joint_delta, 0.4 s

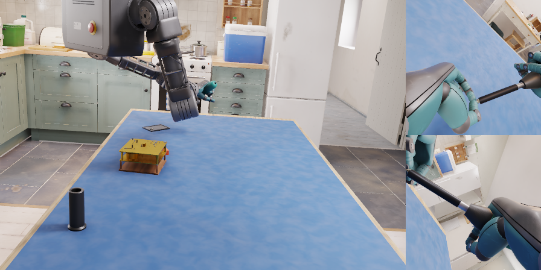R joints 13 12 -51 95 -62 -49 47, 571 -18 185, 76 -28 -58, 64 48 60, 0, tips 13 33 123, 19 38 121, 6 42 76, -10 38 74. L joints 45 40 -69 70 121 -52 12, 518 115 130, -53 -75 -39, -82 34 47, 0, tips 19 -38 106, 19 -51 108, 7 -45 64, -10 -43 56. Torso joints 608. Base. Camera -840 -1349 567, 69 67 -28, 71 -70 6

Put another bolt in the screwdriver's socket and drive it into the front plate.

R500500501502506499495500t517537481i505478484m500501495r500502492 L500498500499499501501500t501495497i501503499m500500500r500501500 B500500500
